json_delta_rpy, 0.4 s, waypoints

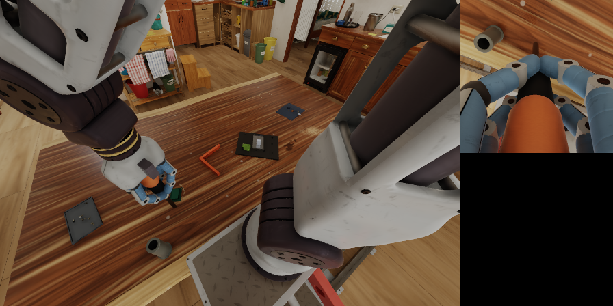R 510 190 1041, 2 -3 -100, 40 -92 4, 0, tips 20 -2 145, 18 9 146, -18 5 145, -18 -6 146. Base. Head -34 50. Camera 280 147 1366, 53 -36 -77, -56 -83 0

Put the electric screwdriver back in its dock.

{"arm": {"position": {"x": -42.6, "y": 89.8, "z": -16.3}, "rotation": {"roll": 2.1, "pitch": 2.2, "yaw": 4.8}, "thumb": {"thumb_x": -2.1, "thumb_y": 10.6, "thumb_z": -5.6}, "index": {"index_x": 0.0, "index_y": -16.1, "index_z": -7.7}, "middle": {"middle_x": 0.0, "middle_y": -15.4, "middle_z": -7.8}, "ring": {"ring_x": 0.0, "ring_y": 16.0, "ring_z": -8.0}}, "head": {"pan": 0.1, "tilt": 0.0}}
